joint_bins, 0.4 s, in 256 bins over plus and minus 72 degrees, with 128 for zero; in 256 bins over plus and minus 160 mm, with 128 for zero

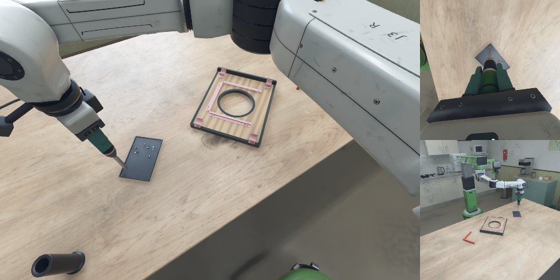R joints 14 88 -93 78 -91 85 -45, 815 263 190, 0 2 -100, 94 34 1, 31. Torso joints 407. Base. Head -31 59. Camera 500 160 553, 44 -27 -86, -52 -85 0

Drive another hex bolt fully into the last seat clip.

164 114 130 166 114 98 133 1 128 128 128 128 128 128
